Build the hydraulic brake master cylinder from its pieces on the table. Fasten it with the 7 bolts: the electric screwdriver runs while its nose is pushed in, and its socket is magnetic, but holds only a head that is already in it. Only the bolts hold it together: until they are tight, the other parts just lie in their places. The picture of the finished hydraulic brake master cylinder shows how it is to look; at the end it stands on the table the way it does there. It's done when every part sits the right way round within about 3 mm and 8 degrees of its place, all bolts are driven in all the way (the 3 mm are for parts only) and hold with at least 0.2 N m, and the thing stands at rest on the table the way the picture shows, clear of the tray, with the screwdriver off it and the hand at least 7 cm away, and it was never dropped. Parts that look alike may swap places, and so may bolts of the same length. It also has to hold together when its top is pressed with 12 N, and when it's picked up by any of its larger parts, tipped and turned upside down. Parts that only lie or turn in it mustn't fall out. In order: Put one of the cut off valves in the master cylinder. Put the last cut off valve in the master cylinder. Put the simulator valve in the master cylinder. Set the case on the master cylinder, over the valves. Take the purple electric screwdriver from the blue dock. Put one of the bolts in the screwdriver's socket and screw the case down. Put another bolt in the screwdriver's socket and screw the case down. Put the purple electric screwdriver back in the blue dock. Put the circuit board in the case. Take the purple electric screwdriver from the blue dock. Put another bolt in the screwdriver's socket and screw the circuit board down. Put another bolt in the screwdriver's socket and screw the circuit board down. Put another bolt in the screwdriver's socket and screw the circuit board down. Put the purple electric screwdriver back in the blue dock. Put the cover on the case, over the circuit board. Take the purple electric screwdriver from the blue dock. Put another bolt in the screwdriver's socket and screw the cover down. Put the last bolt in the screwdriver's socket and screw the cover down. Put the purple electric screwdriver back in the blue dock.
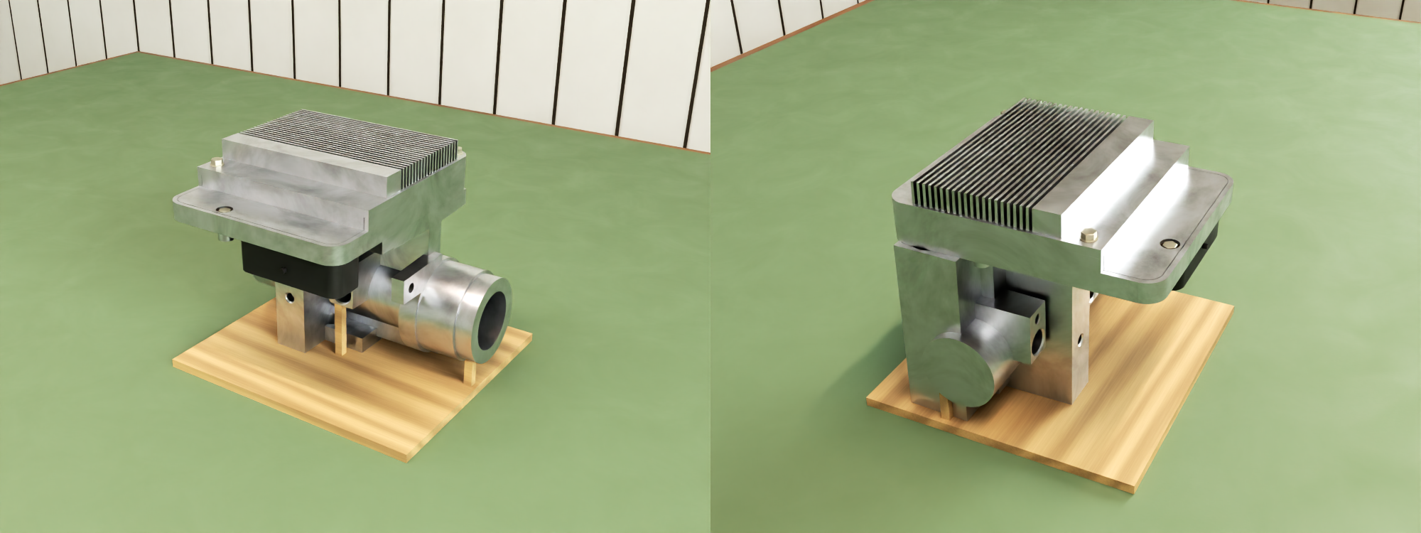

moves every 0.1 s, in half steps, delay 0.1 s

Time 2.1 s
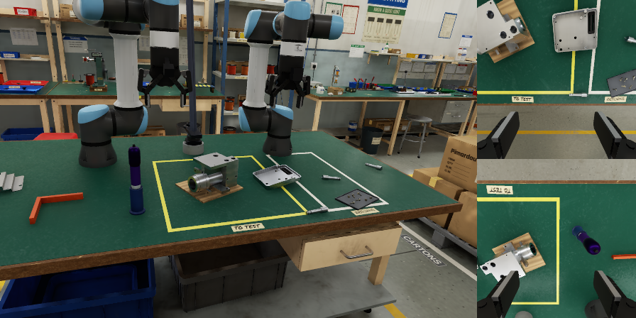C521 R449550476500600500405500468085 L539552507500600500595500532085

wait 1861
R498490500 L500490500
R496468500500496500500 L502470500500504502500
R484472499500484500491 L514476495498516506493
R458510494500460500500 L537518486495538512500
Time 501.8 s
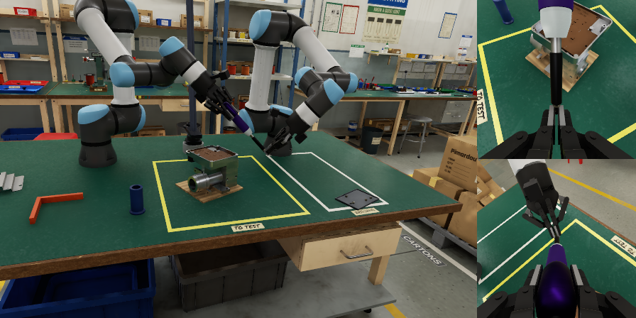C521 R496562517572569492466525409034 L530591513437577507511501599003

R510506499
R508506498
hold
hold
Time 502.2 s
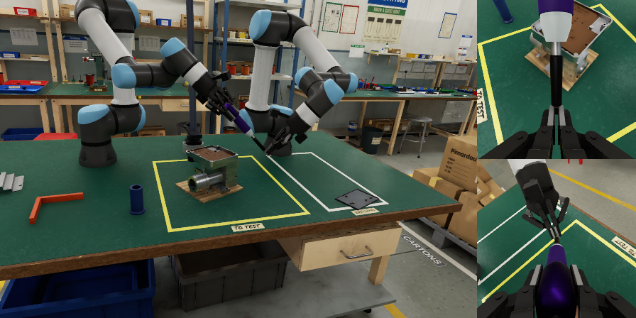C521 R498563517573568492466525409034 L530592513437577507511501599003

hold
R500500500
R496498500
R496498502
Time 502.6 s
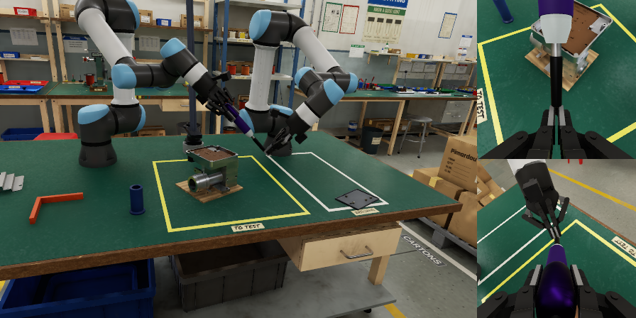C521 R497563517572568492466525409034 L530592513437577507511501599003

hold
R500498500
hold
hold
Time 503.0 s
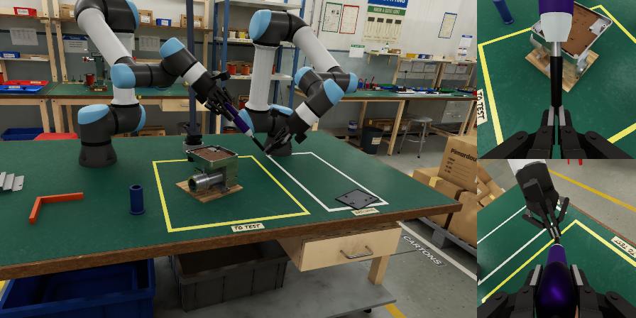C521 R497563517573568492466525409034 L530591513437577507511501599003

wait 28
L500500500502500502514
L500500500502500502505
L500500500500500500500
hold
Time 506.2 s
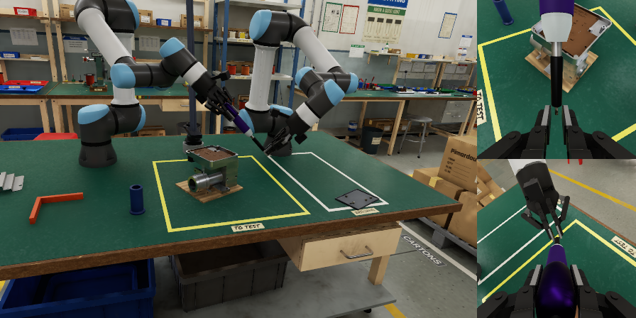C521 R497563517573568492466525409034 L530591513436577507511500599010

R498496500 L502498500498502500500
R486482505500500504500 L520492497492508498500
R473468511501500510500 L542488496486516495500
R479462521502500530500 L556500495474532493500
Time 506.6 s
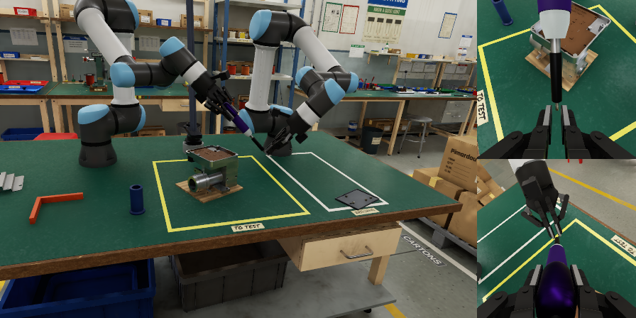C521 R496561517572569492466525409034 L531591513437577507514503599011

R492464534505500552500 L562514493465546488500
R502466542507500560500 L565524491465550486500
R506470544507500562500 L565526491465554486500
R508476542507500562500 L564528493465556486500
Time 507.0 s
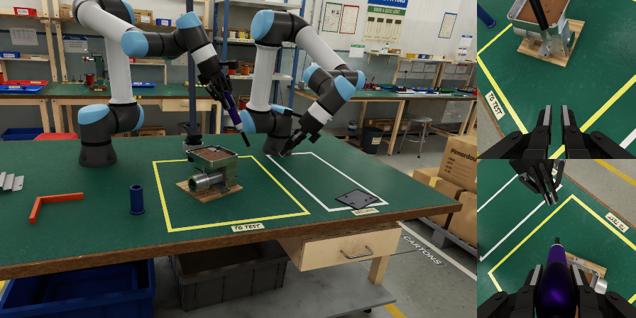C521 R493554523545589495459516410034 L545593511445583506543522587011

R508482540507500558500 L562526493465556484500
R507502528506500542500 L563528491469556484500
R503520516505500522500 L563526489471556485500
R502520506503500510500 L565528491473558485500
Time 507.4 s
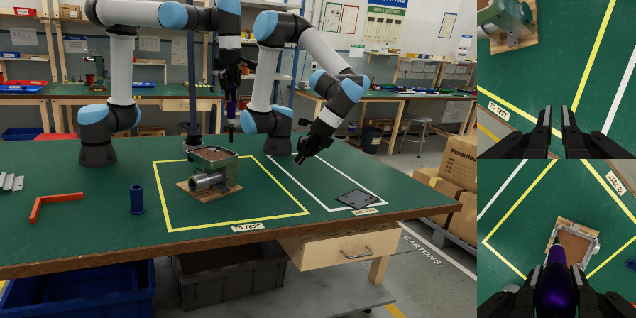C521 R495551531506600499455502410034 L559598509456590505577535554011

R502506502 L565530491475558485500
L565530491477558485500
L565528489477560483500
R500498500 L563528491479562483500
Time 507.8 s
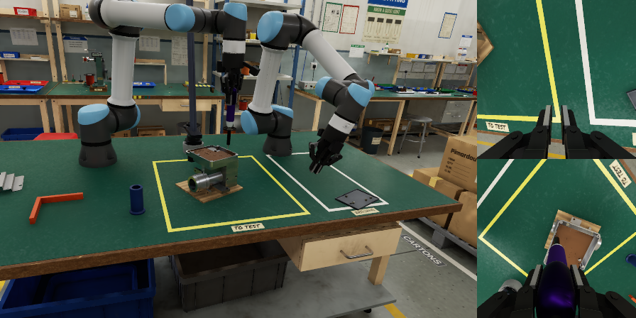C521 R495554532501600501455501410034 L573605508468595504594532508011

L560528493483562483500
L563528491485562483500
L565528491485562481500
L565530491487564481500
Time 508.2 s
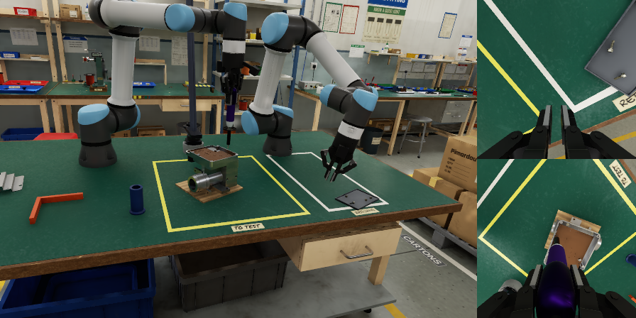C521 R495554532501600501455501411034 L587611506480598503590519461011

L564532493489564481500
L562536493493564482500
L556538493495558484500
L538540494497540488500
